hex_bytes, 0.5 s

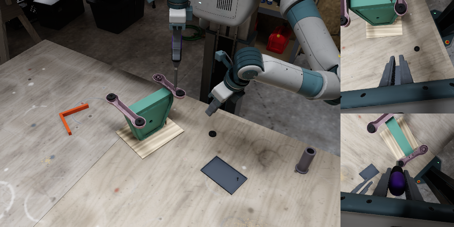R 22 581 885, -1 100 -1, 1 1 100, 33. L 141 723 756, -27 92 27, 70 0 71, 12. Base. Camera 976, 0 70 72, 100 0 0

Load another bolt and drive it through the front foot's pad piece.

7F889A8B6800800800D186AC8A97D67FD4E97FCE87800800800
